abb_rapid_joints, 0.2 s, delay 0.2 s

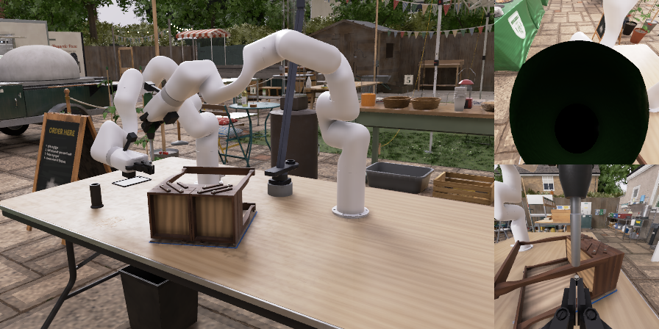R joints -72 36 58 129 53 71 -139, 480 -221 179, 0 99 -12, 100 0 0, 2. L joints 23 17 22 96 49 45 98, 480 -186 333, -7 -78 -63, -100 9 0, 29. Camera 1466 958 544, -77 -59 -23, -60 80 -3
T_ROB_R: MoveAbsJ [-71.9,35.8,58.1,129.1,52.9,70.8,-139.2], vmax, fine, tool0;
T_ROB_R: g_MoveTo 1.8;
T_ROB_L: MoveAbsJ [22.5,17.0,21.7,95.9,49.5,45.3,97.8], vmax, fine, tool0;
T_ROB_L: g_MoveTo 29.4;

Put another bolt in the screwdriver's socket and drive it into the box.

T_ROB_R: MoveAbsJ [-71.9,35.8,58.3,129.3,53.1,70.6,-139.5], vmax, fine, tool0;
T_ROB_R: g_MoveTo 0.2;
T_ROB_L: MoveAbsJ [22.5,16.9,21.8,95.9,49.5,45.3,97.8], vmax, fine, tool0;
T_ROB_L: g_MoveTo 0.0;
